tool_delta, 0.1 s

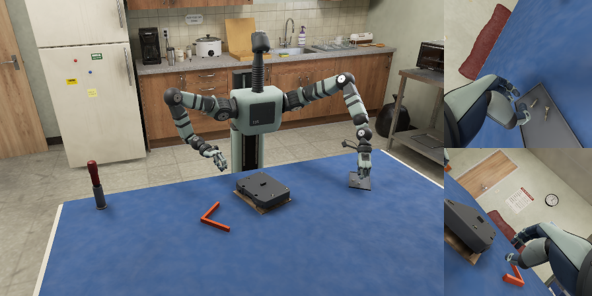R -18 745 1298, 40 72 -57, 42 -69 -59, 18, tips 13 24 105, 20 55 105, 5 54 106, -8 34 56. L 619 812 1297, 0 100 1, 15 -1 99, 9, tips 14 -24 91, 15 -54 92, 5 -37 63, -9 -34 55. Base. Camera 1615, -1 44 90, 100 3 0

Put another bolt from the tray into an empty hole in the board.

R500500500500500500500t500500500i500500500m500501500r500500500 L501500504500500500501t500500501m500500499r500500500
